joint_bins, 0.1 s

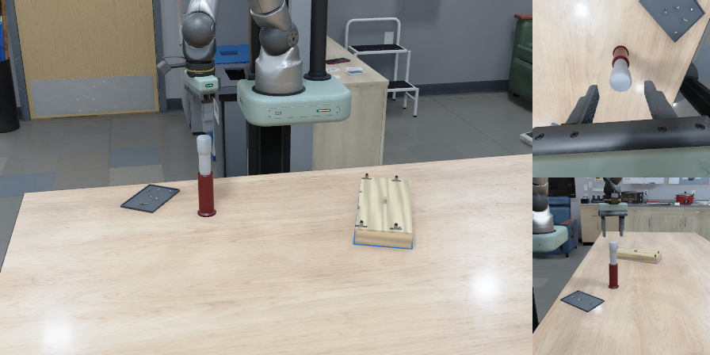R joints 50 29 22 103 -14 50 54, 464 -276 242, 0 0 -100, -97 -25 0, 60. Torso joints 564. Base. Camera 2040 -420 771, -90 17 -39, 19 98 0

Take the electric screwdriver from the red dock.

128 128 128 128 128 128 128 139 128 128 128 128
